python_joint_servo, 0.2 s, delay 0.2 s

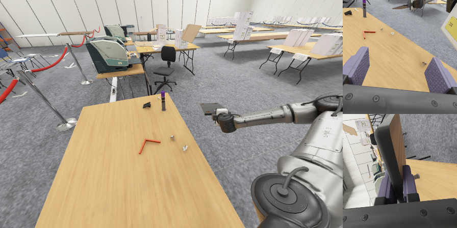R joints 59 116 -92 129 7 -68 19, 268 -681 1072, 42 -81 -41, -29 31 -91, 13. L joints 7 56 11 115 141 -78 125, 381 319 1180, 0 -100 -9, -100 0 7, 94. Torso joints 391. Base. Head -56 42. Camera 207 -69 1548, 42 -62 -67, -83 -56 0
right.servo_j([1.026, 2.023, -1.604, 2.253, 0.114, -1.189, 0.335])
right.gripper.move(0.013)
left.servo_j([0.116, 0.981, 0.195, 2.001, 2.468, -1.367, 2.176])
left.gripper.move(0.094)
torso.move(0.391)
base.move(0.000, 0.000, 0.000)
head.move(-0.979, 0.729)

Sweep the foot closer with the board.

right.servo_j([1.071, 2.016, -1.762, 2.221, -0.058, -1.419, 0.582])
right.gripper.move(0.000)
left.servo_j([0.119, 0.982, 0.194, 2.005, 2.467, -1.364, 2.177])
torso.move(0.390)
